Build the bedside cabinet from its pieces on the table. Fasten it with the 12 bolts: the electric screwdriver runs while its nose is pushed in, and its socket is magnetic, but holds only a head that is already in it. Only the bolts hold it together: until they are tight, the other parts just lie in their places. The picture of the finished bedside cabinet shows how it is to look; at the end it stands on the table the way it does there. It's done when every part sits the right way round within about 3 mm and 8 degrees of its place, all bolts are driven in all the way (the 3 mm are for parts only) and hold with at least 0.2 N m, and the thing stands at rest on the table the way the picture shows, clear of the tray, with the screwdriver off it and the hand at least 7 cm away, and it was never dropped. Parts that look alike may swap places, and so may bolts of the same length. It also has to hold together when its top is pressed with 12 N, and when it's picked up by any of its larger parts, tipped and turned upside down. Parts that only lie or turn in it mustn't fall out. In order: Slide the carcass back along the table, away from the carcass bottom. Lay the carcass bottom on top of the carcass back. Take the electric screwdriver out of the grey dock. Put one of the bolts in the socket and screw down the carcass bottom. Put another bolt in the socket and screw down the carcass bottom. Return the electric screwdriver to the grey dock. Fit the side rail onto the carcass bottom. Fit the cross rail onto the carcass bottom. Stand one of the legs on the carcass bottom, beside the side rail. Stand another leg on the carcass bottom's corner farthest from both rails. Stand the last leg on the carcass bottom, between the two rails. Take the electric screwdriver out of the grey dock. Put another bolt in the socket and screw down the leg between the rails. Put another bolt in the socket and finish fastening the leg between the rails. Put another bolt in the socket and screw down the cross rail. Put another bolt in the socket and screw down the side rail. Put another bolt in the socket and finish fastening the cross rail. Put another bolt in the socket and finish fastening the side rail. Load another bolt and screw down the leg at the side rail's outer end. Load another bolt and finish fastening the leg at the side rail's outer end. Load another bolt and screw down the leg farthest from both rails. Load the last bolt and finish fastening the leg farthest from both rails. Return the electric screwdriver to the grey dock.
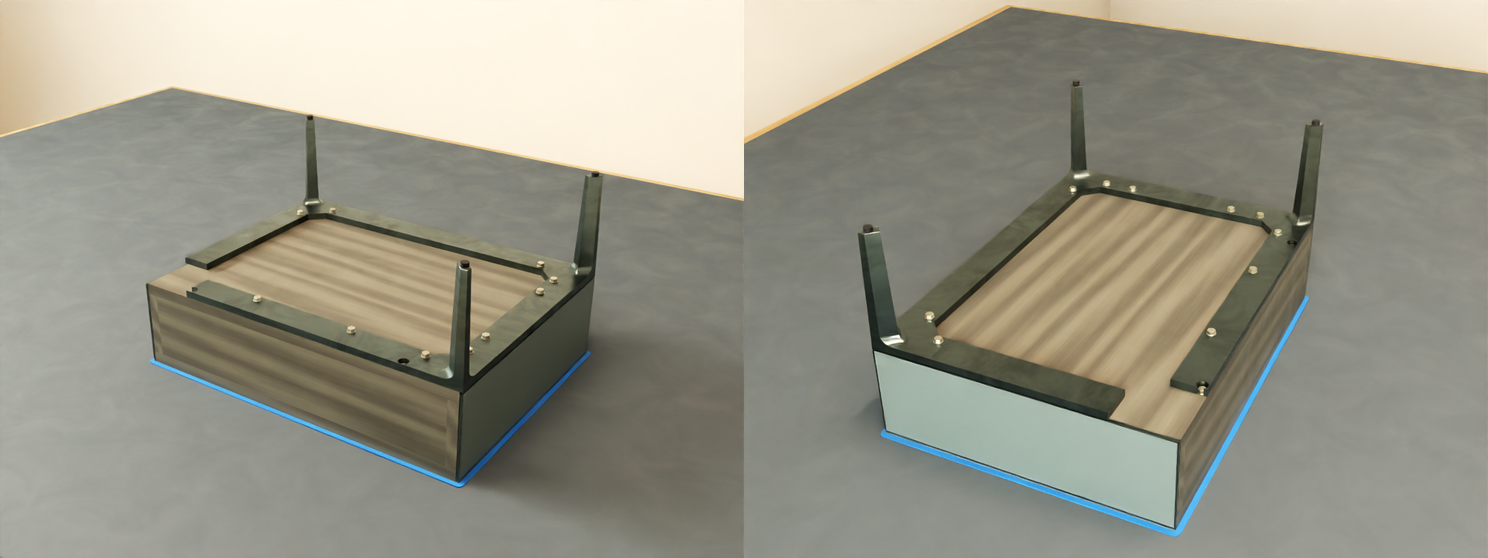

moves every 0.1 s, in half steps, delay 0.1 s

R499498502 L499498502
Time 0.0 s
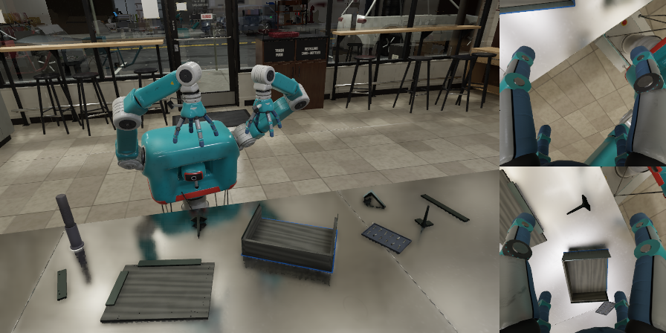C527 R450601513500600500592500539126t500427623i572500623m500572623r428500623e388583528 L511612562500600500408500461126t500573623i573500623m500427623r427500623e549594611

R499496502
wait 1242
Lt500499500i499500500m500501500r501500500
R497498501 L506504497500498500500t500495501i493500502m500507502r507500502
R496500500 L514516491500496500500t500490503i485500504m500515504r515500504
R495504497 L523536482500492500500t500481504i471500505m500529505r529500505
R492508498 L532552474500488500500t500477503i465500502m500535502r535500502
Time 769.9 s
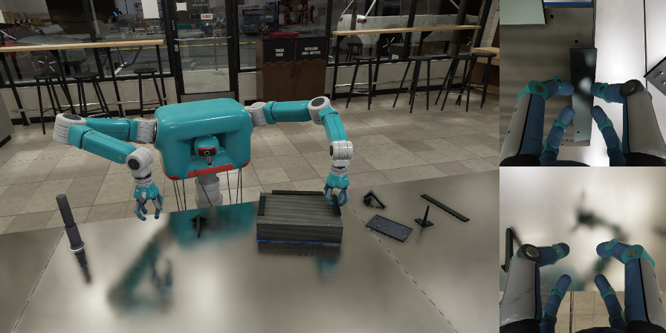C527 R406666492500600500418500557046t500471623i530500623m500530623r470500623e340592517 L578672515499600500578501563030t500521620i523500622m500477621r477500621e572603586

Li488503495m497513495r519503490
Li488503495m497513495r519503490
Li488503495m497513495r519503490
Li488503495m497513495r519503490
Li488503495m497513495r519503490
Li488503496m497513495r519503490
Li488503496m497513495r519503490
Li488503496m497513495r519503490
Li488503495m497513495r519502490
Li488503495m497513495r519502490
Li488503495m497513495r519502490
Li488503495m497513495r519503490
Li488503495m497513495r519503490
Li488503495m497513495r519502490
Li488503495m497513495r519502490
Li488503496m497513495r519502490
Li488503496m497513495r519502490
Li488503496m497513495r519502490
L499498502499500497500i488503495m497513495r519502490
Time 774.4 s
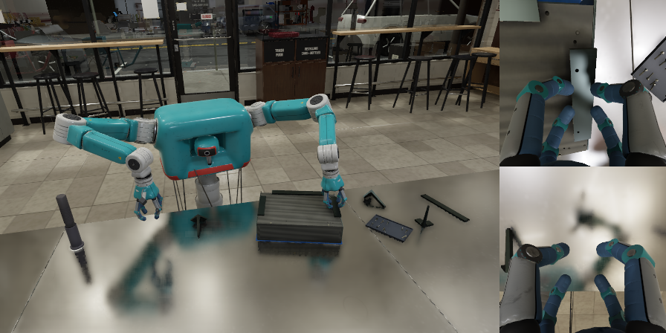C527 R406666492500600500418500557046t500471623i530500623m500530623r470500623e340592517 L577674515519598498576486564030t500521620i522500621m500477621r477500621e571600586

Li488503496m497513495r519502490
Li488503496m497513495r519502490
Li488503496m497513495r519502490
Li488503495m497513495r519502490
Li488503495m497513495r519502490
Li488503495m497513495r519502490
Li488503495m497513495r519502490
Li488503495m497513495r519502490
Li488503495m497513495r519502490
Li488503495m497513495r519502490
Li488503496m497513495r519502490
Li488503496m497513495r519502490
Li488503496m497513495r519502490
Li488503495m497513495r519502490
Li488503495m497513495r519502490
Li488503495m497513495r519502490
Li488503495m497513495r519502490
Li488503495m497513495r519502490
Li488503495m497514495r519502490
Li488503495m497514495r519502490
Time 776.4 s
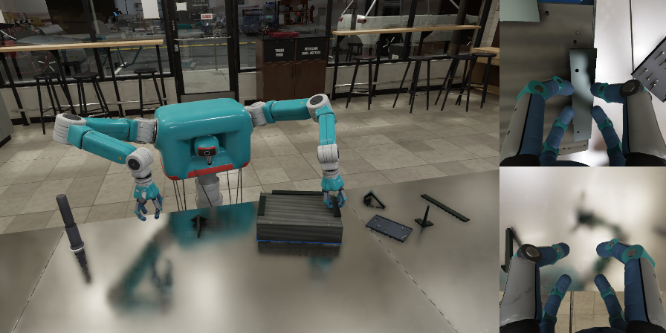C527 R406666492500600500418500557046t500471623i530500623m500530623r470500623e340592517 L577674515519598498576486564031t500521620i522500621m500477622r477500621e571600586

Li488503496m497514495r519502490
Li488503495m497514494r519502490
Li488503495m497514494r519502490
Li488503495m497514494r519502490
Li488503496m497514495r519502490
Li488503496m497513495r519502490
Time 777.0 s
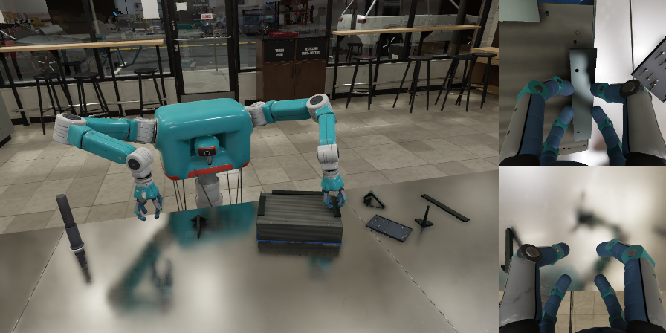C527 R406666492500600500418500557046t500471623i530500623m500530623r470500623e340592517 L577674515519598498576486564030t500521620i522500621m500477621r477500621e571600586

Li488503496m497513495r519502490
Li488503495m497514494r519502490
Li488503495m497514494r519502490
Li488503495m497514494r519502490
Li488503495m497514495r519502490
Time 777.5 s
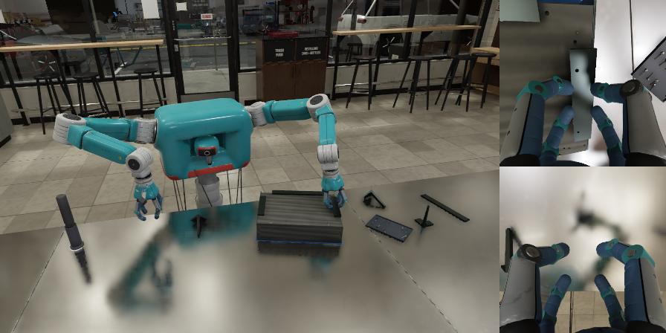C527 R406666492500600500418500557046t500471623i530500623m500530623r470500623e340592517 L577674515519598498576486564030t500521620i522500621m500477621r477500621e571600586

Li488503495m497513495r519502490
Li488503495m497513495r519502490
Li488503495m497514494r519502490
Li488503495m497514494r519502490
Li488503495m497514494r519502490
Li488503496m497513495r519502490
Li488503496m497513495r519502490
Li488503496m497513495r519502490
Li488503495m497514495r519502490
Li488503495m497514495r519502490
Li488503495m497514494r519502490
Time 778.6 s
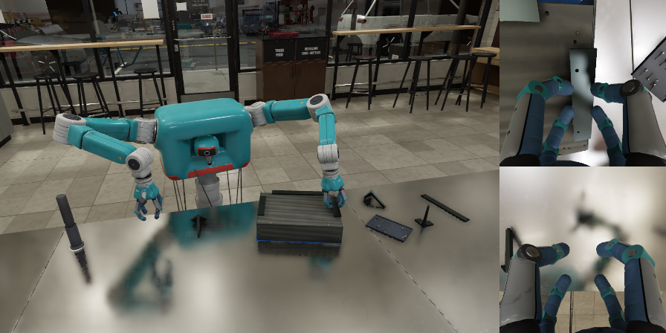C527 R406666492500600500418500557046t500471623i530500623m500530623r470500623e340592517 L577674515519598498576486564031t500521620i522500621m500477622r477500621e571600586

Li488503495m497514494r519502490
Li488503495m497514494r519502490
Li488503495m497514494r519502490
Li488503496m497514495r519502490
Li488503496m497513495r519502490
Li488503496m497513495r519502490
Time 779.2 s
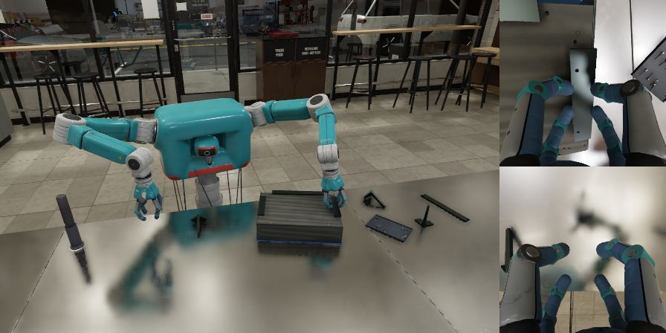C527 R406666492500600500418500557046t500471623i530500623m500530623r470500623e340592517 L577674515519598498576486564030t500521620i522500621m500477621r477500621e571600586

Li488502495m497514494r519502490
Li488502495m497514494r519502490
Li488502495m497514494r519502490
Li488502495m497514494r519502490
Li488502495m497514495r519502490
Li488502495m497514495r519502490
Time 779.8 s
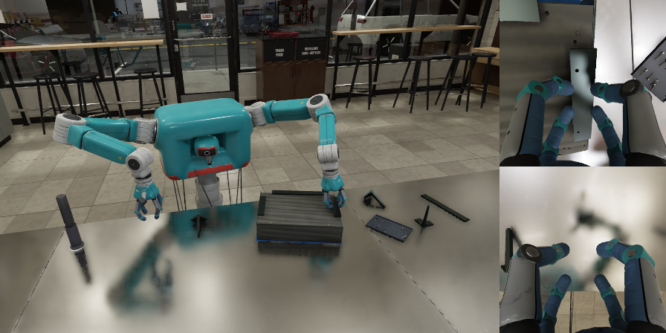C527 R406666492500600500418500557046t500471623i530500623m500530623r470500623e340592517 L577674515519598498576486564031t500521620i522500621m500477622r477500621e571600586

Li488503496m497514495r519502490
Li488502495m497514494r519502490
Li488502495m497514494r519502490
Li488502495m497514494r519502490
Li488502495m497514494r519502490
Li488502496m497514495r519502490
Li488502496m497514495r519502490
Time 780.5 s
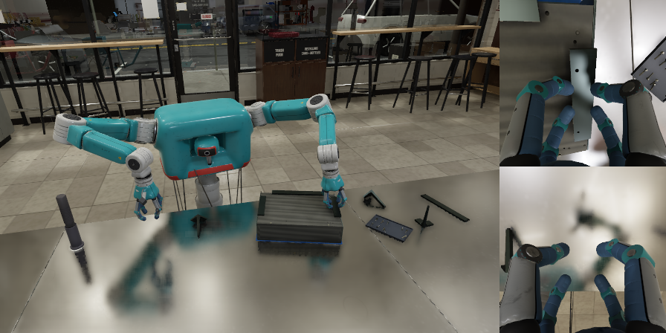C527 R406666492500600500418500557046t500471623i530500623m500530623r470500623e340592517 L577674515519598498576486564030t500521620i522500621m500478621r477500621e571600586

Li488502496m497514495r519502490
Li488502495m497514494r519502490
Li488502495m497514494r519502490
Li488502495m497514494r519502490
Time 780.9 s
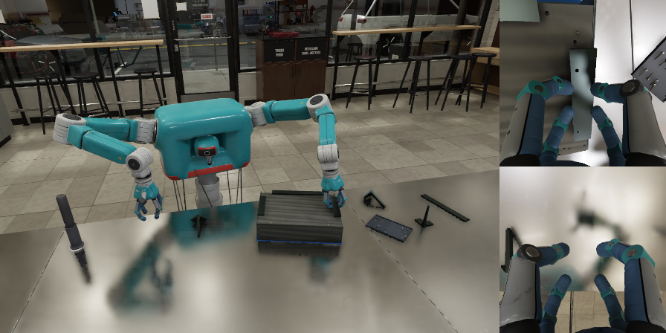C527 R406666492500600500418500557046t500471623i530500623m500530623r470500623e340592517 L577674515519598498576486564030t500521620i522500621m500477621r477500621e571600586

Li488502495m497514494r519502490
Li488502495m497514494r519502490
Li488502495m497514494r519502490
Li488502496m497514495r519502490
Li488502496m497514495r519502490
Li488502496m497514495r519502490
Li488502495m497514494r519502490
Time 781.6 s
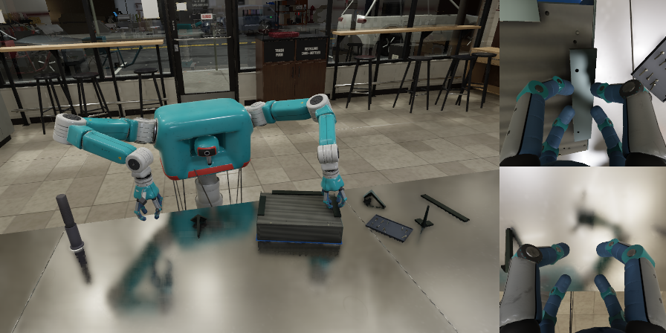C527 R406666492500600500418500557046t500471623i530500623m500530623r470500623e340592517 L577674515519598498576486564031t500521620i523500622m500477622r477500621e571600586

Li488502495m497514494r519502490
Li488502495m497514494r519502490
Li488502495m497514494r519502490
Li488502495m497514494r519502490
Li488502495m497514494r519502490
Li488502495m497514494r519502490
Li488502496m497514495r519502490
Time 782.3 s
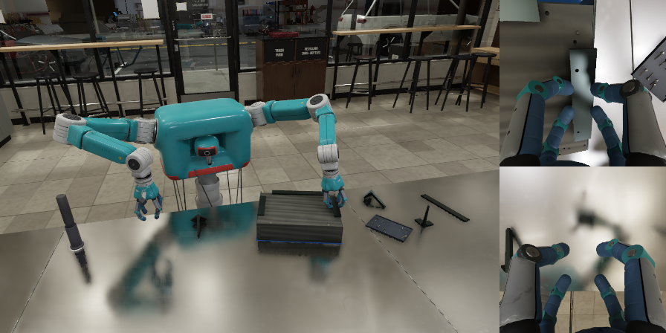C527 R406666492500600500418500557046t500471623i530500623m500530623r470500623e340592517 L577674515519598498576486564030t500521620i522500621m500478621r477500621e571600586

Li488502496m497514495r519502490
Li488502496m497514495r519502490
Li488502495m497514494r519502490
Li488502495m497514494r519502490
Li488502495m497514494r519502490
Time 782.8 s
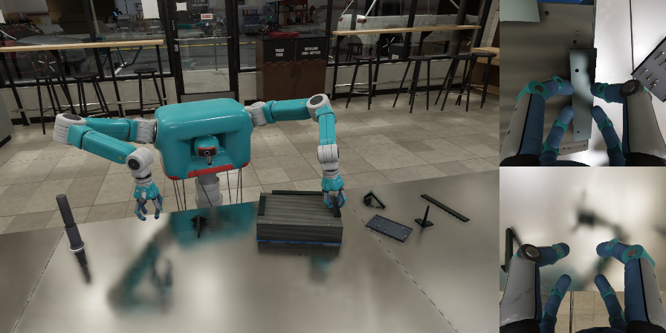C527 R406666492500600500418500557046t500471623i530500623m500530623r470500623e340592517 L577674515519598498576486564031t500521620i522500621m500477622r477500621e571600586

Li488502495m497514494r519502490
Li488502495m497514494r519502490
Li488502495m497514494r519502490
Li488502495m497514494r519502490
Li488502496m497514495r519502490
Li488502496m497514495r519502490
L500498500i488502496m497514495r519502490
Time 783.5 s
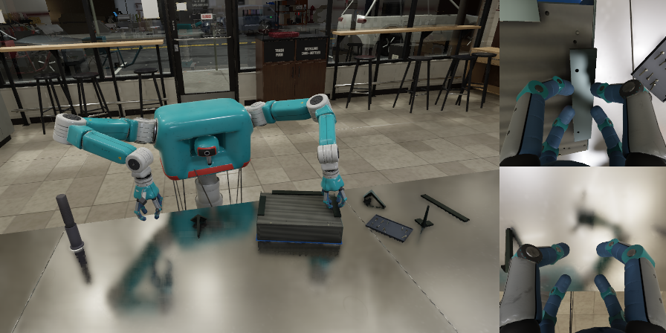C527 R406666492500600500418500557046t500471623i530500623m500530623r470500623e340592517 L577674515519598498576486564030t500521620i522500621m500478621r477500621e571600586

Li488502495m497514494r519502490
L499498502i488502495m497514494r518502490
L499498502i488502495m497514494r518502490
Li488502495m497514494r519502490
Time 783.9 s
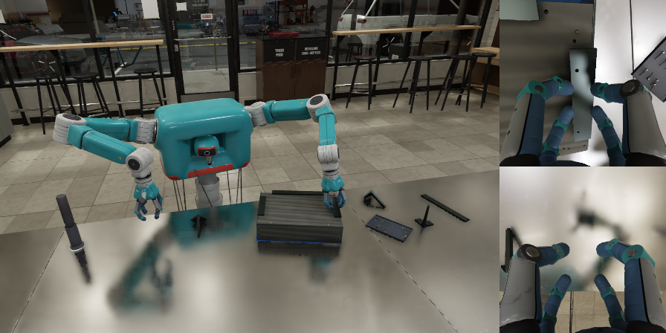C527 R406666492500600500418500557046t500471623i530500623m500530623r470500623e340592517 L577675515519598498576486564030t500521620i522500621m500477621r477500621e571600585

L499500502i488502495m497514494r519502490
Li488502495m497514494r519502490
L499500502i488502495m497514494r519502490
Li488502496m497514495r519502490
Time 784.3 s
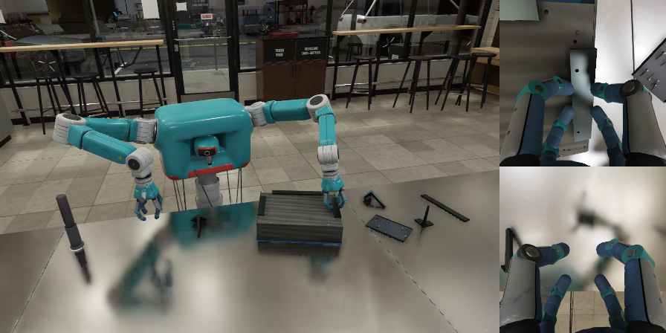C527 R406666492500600500418500557046t500471623i530500623m500530623r470500623e340592517 L577675515519598498576487564030t500521620i522500621m500478621r477500621e571600585

L501500503i488502496m497513495r518502490
Li488502496m497513495r518502490
L499498502i488502496m497513495r518502490
Li488502496m497513495r519502490
Li488502496m497513495r519502490
Li488502496m497513495r518502490
Li488502496m497513495r518502490
Li488502496m497513495r518502490
Li488502496m497513495r518502490
Li488502496m497513495r518502490
Li488502496m497513495r519502490
Li488502496m497513495r519502490
Li488502496m497513495r518502490
Li488502496m497513495r518502490
Li488502496m497513495r518502490
Li488502496m497513495r519502490
Li488502496m497513495r519502490
Li488502496m497513495r518502490
Li488502496m497513495r518502490
Li488503496m497513495r518502490
Li488503496m497513495r519502490
Li488503496m497513495r519502490
Li488503496m497513495r518502490
L500498504i488503496m497513495r518502490
L498500504i488503496m497513495r518502490
L498500504i488503496m497513495r519502490
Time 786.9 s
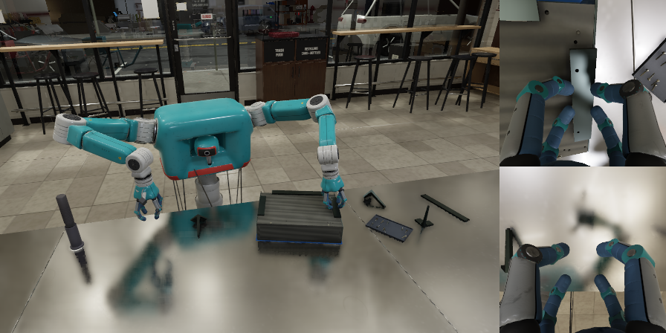C527 R406666492500600500418500557046t500471623i530500623m500530623r470500623e340592517 L577675515519598498576487564030t500521620i522500621m500478621r477500621e571600585

L496500503i488503496m497513495r518502490
L497500501i489503496m497513495r518502490
L498500499i489503496m497513495r519502490
Li489503496m497513495r519502490
L501500498i489503496m497513496r519502490
Li489503496m497513496r519502490
